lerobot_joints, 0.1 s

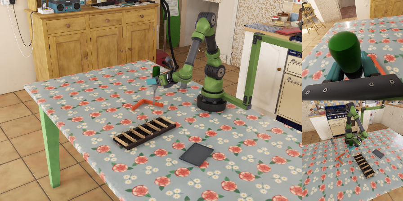R joints -2 17 19 124 -104 98 -70, 364 -87 207, 22 -90 -38, -97 -24 1, 42. Camera 1245 1129 814, -53 -73 -43, -82 58 2
{"j1.pos": -2.4, "j2.pos": 16.7, "j3.pos": 18.6, "j4.pos": 123.5, "j5.pos": -104.0, "j6.pos": 97.7, "j7.pos": -70.4, "grip.pos": 45}

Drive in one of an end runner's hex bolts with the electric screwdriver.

{"j1.pos": -4.8, "j2.pos": 19.7, "j3.pos": 20.4, "j4.pos": 123.4, "j5.pos": -107.6, "j6.pos": 93.6, "j7.pos": -67.7, "grip.pos": 35}
